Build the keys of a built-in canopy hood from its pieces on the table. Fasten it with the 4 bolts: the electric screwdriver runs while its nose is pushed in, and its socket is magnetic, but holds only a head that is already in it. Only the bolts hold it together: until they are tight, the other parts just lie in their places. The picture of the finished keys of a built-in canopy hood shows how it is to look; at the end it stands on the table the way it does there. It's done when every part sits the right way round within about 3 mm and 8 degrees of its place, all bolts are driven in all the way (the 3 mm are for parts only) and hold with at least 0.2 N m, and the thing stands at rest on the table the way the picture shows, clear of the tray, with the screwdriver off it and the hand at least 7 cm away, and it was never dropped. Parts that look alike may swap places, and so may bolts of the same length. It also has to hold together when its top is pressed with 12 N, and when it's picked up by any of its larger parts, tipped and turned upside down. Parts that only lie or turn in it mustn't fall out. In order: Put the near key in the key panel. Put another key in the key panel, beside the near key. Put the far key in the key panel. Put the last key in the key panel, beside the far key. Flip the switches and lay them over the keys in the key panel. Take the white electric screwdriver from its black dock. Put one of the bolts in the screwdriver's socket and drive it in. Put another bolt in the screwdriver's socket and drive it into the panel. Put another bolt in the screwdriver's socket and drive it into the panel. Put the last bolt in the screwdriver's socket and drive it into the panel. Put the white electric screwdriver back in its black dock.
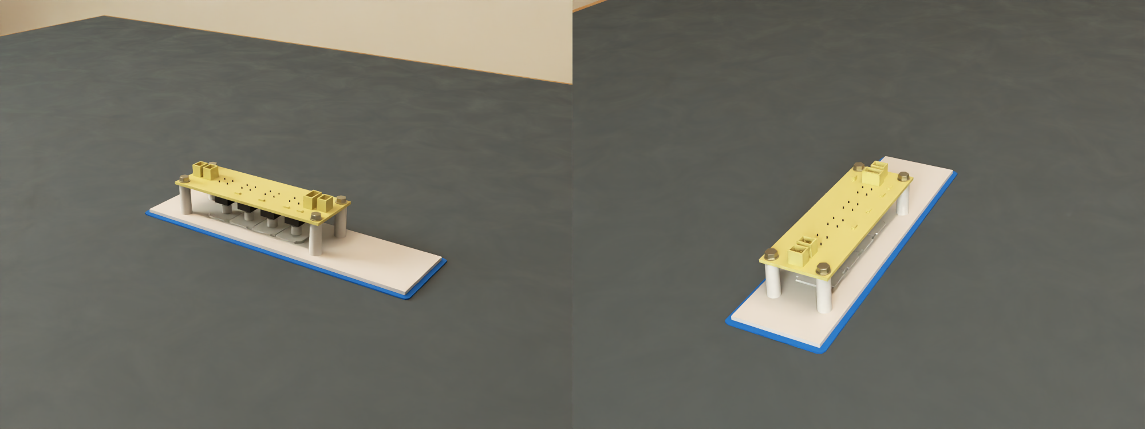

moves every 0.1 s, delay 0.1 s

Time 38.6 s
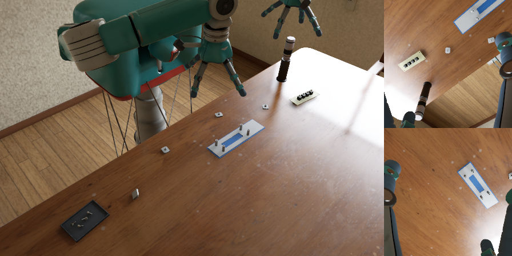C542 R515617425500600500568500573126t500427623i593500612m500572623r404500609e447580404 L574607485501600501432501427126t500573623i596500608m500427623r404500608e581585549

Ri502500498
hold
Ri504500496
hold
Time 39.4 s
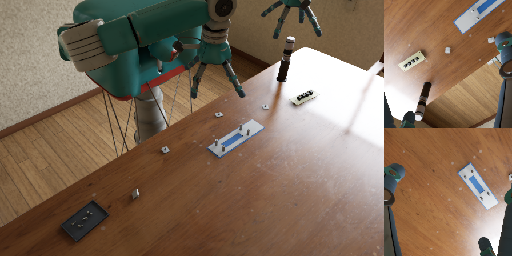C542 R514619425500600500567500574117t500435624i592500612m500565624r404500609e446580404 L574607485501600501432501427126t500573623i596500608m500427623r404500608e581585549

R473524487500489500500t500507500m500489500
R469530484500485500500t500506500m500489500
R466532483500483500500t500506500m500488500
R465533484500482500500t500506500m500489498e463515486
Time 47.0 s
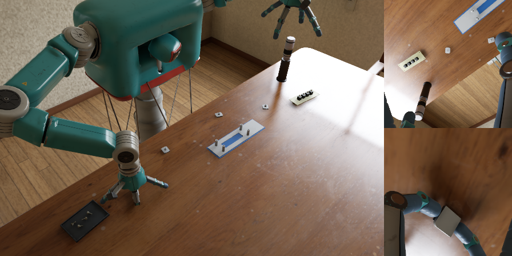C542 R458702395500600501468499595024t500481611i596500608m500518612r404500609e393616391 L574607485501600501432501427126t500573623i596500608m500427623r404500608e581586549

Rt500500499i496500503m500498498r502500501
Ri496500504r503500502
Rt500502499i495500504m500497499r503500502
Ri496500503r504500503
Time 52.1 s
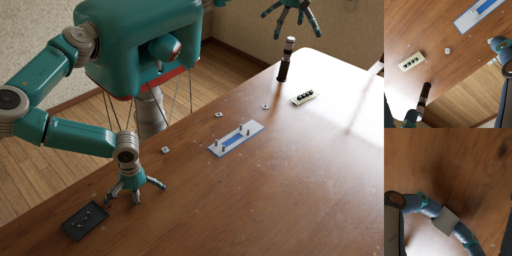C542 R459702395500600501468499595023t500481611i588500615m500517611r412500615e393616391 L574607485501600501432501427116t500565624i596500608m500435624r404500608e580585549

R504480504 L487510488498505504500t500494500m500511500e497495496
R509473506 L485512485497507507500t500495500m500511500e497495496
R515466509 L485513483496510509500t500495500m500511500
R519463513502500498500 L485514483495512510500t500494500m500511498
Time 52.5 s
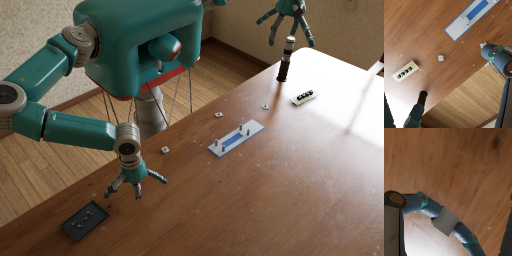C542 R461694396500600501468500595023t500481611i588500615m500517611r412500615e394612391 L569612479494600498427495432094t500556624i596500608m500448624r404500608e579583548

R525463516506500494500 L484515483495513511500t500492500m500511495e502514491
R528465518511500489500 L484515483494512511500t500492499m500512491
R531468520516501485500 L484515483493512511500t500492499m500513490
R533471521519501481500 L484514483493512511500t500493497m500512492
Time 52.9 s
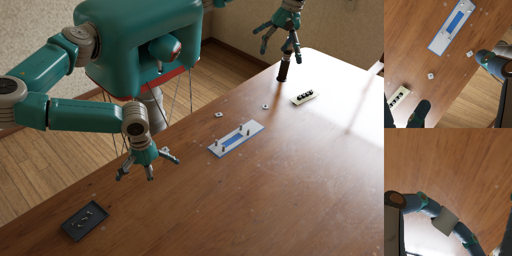C542 R471679403509599509468494595023t500481611i588500615m500517611r412500615e396609390 L562619471478597493418478447072t500547623i596500608m500462619r404500608e580588544

R535475522522501478500 L484515483492512511500t500491494m500511496
R535477522523501477500 L484515484491512511500t500489491m500510498
R536479523523500477500 L484515485491512510500t500488491m500513500
R538482524523500477500 L484516486491512510500t500490494
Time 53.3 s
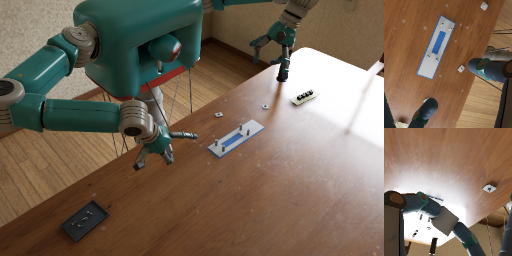C542 R486668413537585539465474590022t500481611i588500615m500516611r412500615e395611390 L555626463461591487415459466047t500536617i596500608m500476611r404500608e581597539

R538485525524501477500 L483517486490511510500t500493497m500505500
R538486525524501477500 L482517486490510510500t500494499m500504499
R538487526523501477500 L482517487490510509500t500495499
R538487527523501477500 L482517488490509508500t500495500
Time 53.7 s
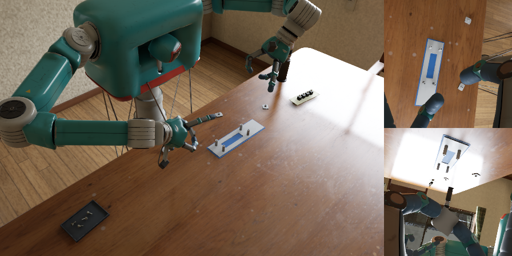C542 R503661425560550563454458578022t500481611i588500615m500516611r412500615e399626390 L548634456446582483418444487028t500525611i596500608m500484612r404500608e581607536

R537487527523501478500 L483516490492507507500t500494500
R537487528522501479500 L484515492494505505500t500495500
R535488527519500482500 L485513493496503503500t500495500
R531490525515500486500 L488511495t500499500
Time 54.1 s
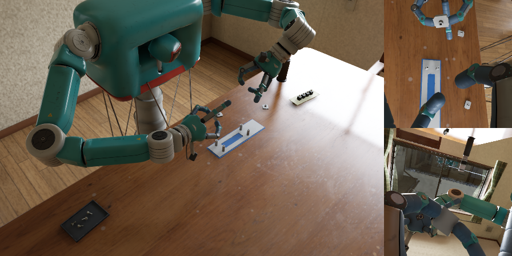C542 R520655436570505572440450562021t500481610i588500615m500516611r412500615e410652397 L540641451436574480424435503019t500518611i596500608m500486611r404500608e580616533

R524491520510500490500 L491508497t500497497i498500502m500506496r502500502
R517493515505501495500 L494505498t500493495i496500504m500512492r504500503
R511495511 L497502499t500491494i495500504m500514490r505500504
R506497507500500499500 L498500500i495500504m500509494r505500504
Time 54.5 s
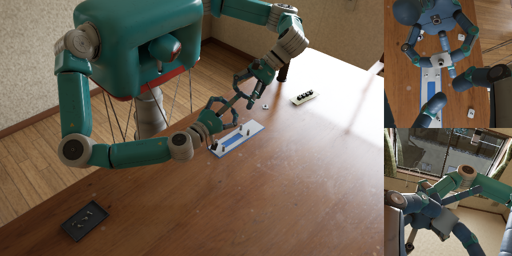C542 R531651445569483571432451554021t500481610i588500615m500516611r412500615e422664406 L537645449435573479425435505010t500514609i595500609m500491608r405500609e579619531

Lt500503504i503500497m500491506r497500498
R500499501500500500500 Li505500496m500488508
L499499500
R499498501
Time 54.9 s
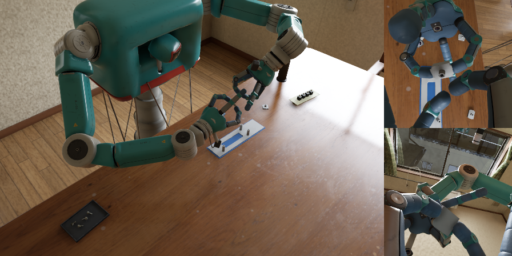C542 R533650447569482571432451554021t500481610i588500615m500516611r412500615e424665406 L536646449435573479425435505010t500513610i596500609m500489609r405500609e579620531

hold
hold
hold
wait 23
L498501499497499503500
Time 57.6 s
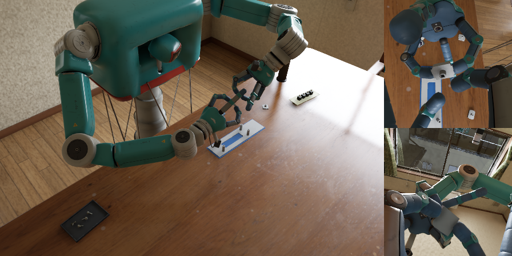C542 R533650447569483571432451554021t500481610i588500615m500516611r412500615e424665406 L536646449435573479425435505014t500514611i597500608m500486611r404500609e579620531

L496504497493498506500
L495505497491498507500
L495505497491498507500
L494504496494498505500
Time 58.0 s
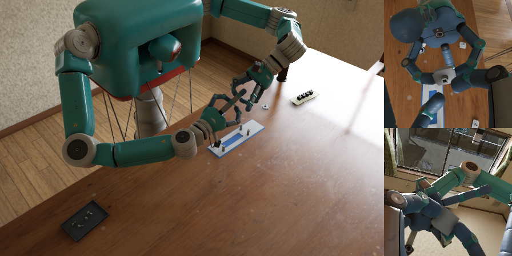C542 R533650447569483571432451554021t500481610i588500615m500516611r412500615e424665406 L535648448431567472429430509014t500514611i597500608m500486611r404500609e580624533

L494503496
L494502496
L495502497
L497501499
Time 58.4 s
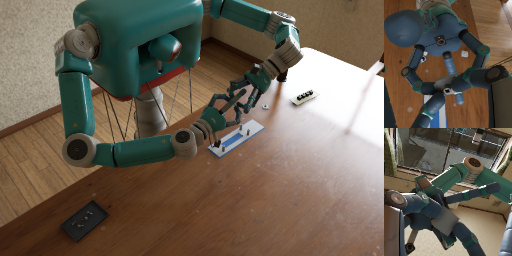C542 R533650447569483571432451554021t500481610i588500615m500516611r412500615e424665406 L533650445429562468432428512014t500514611i597500608m500486611r404500609e579628534

Rt500501500
Lt500498501m500502501
Lt500496501m500504501
Lt500496501
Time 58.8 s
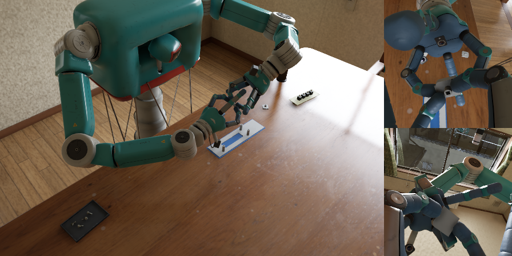C542 R533650446569483571432451554021t500481610i588500615m500516611r412500615e424665406 L532650445429562467432428512012t500512611i597500608m500487611r404500609e579628533

Lt500495500m500505500
Lt500501500m500505500
Lt500500499m500501500
Lt500499499i498500501m500502498r501500501
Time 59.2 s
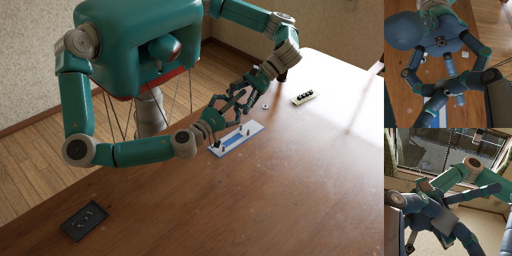C542 R532650446569483571432451554021t500481610i588500615m500516611r412500615e423665406 L532650445429562467432428512005t500510611i597500608m500491611r404500609e579628533

Li497500502m500501499r502500502
Rm500499500 Li497500502r503500502
Rt500499500m500501500 Li497500503
Rt500498500m500502500 Lr502500501
Rt500496500m500504500 Li496500503r503500502
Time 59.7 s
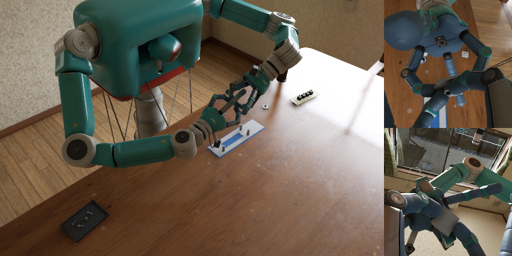C542 R533650446569483571432451554022t500481610i588500615m500516611r412500615e424665406 L532650445429562467432428512005t500510611i593500611m500491611r407500611e579628533

Rt500495500m500505500 Li499500501
Rt500495500i503500498m500507500r497500498 Lt500498499
Rt500498500i506500496r494500496 Li499500501r502500502
Ri506500495m500503501r494500495 Li500500499r501500501
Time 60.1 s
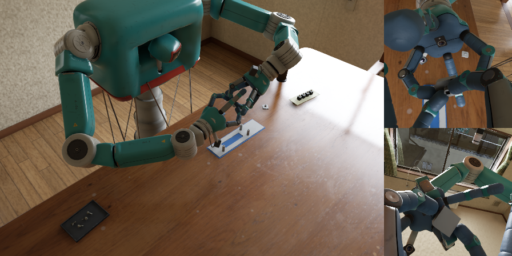C542 R533650447569482571432451554031t500476610i588500615m500521610r412500615e424665406 L532650445429562468432428512005t500509611i592500613m500491611r410500613e579629533

Rt500501501i505500496r495500496 Lm500502498
Ri503500497
Rr497500497
Ri502500499 Lm500502499
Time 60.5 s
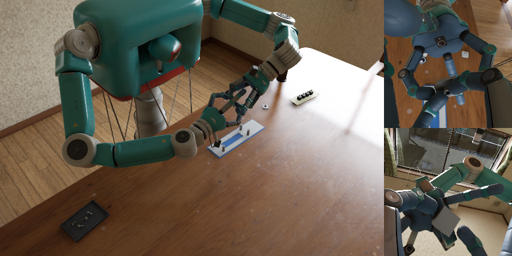C542 R533650447569483571432451554035t500476611i595500610m500524611r406500611e424665406 L532650445429562468432428512005t500509611i589500615m500491611r411500614e579629533

hold
Rr497500497
hold
Rr497500497
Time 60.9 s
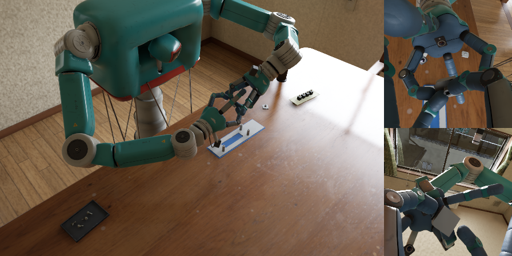C542 R533650447569483571432451554034t500476611i596500608m500524611r406500611e424665406 L532650445429562468432428512005t500509611i588500615m500491611r411500614e579629533

Rr497500497
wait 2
R498499499 L501497501
R497499498 L503496502
R495500496 L506497504500501499500
R493500494 L508500506500501496500
R490500491499500501500 L508507508502503491500
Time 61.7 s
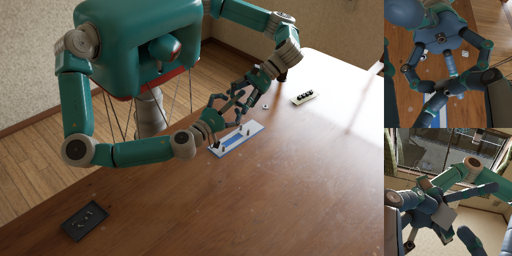C542 R532651445569483571432451554034t500476611i596500608m500524611r406500611e423665406 L534650446429562468432428512005t500509611i588500615m500491611r411500614e580628534

R486500488497500503500 L507516509503505486500
R482498484493500507500 L503528508505508481500
R480496482489500511500 L498538508506510477500e494488487
R477494480484500515500 L493543506507511475500
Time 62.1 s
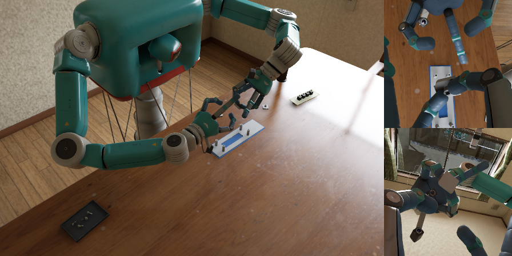C542 R526651440570490571435450557034t500476611i596500608m500524611r406500611e417660402 L537657449440576476420442514005t500509611i588500615m500491611r411500614e580625533

R474491479480499519500 L489545505508511475500
R474490479479499522500 L488547503509511475500
R475488479478500523500 L489546502509511477500
R475486480477500523500 L490541502507510481500
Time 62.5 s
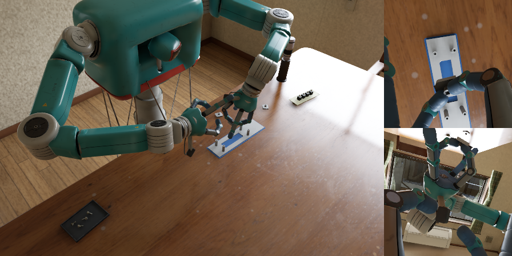C542 R516649431567527569447452570034t500476611i596500608m500524611r406500611e408633391 L534678451469595495407471523005t500509611i588500615m500491611r411500614e574622523

R474484481476500523500 L491536502506508485500
R475484481477500524500 L494528501504504490500
R476485481477500524500 L496519501502502495500
R476485481477500523500 L498511501
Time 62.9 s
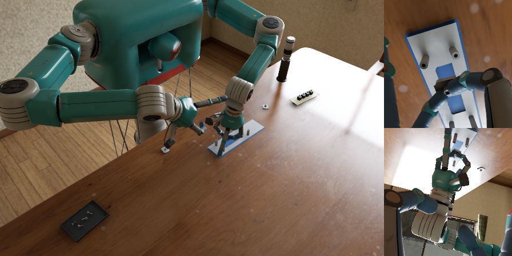C542 R505645421550569552462464585034t500476611i596500608m500524611r406500611e406606389 L531694452492599507406490532005t500509611i588500615m500491611r411500614e565625513

R476484482477500523500 L500504501
R476484482478500523500 L499500500
R476485482479499522500
R477488483482499518500
